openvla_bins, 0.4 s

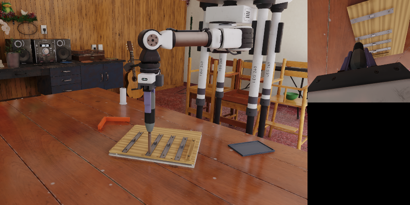R -14 17 865, 0 96 26, 26 -25 93, 34. Base. Camera 439, 2 -96 -27

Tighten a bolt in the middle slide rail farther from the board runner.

128 130 129 128 128 128 0 128 128 128
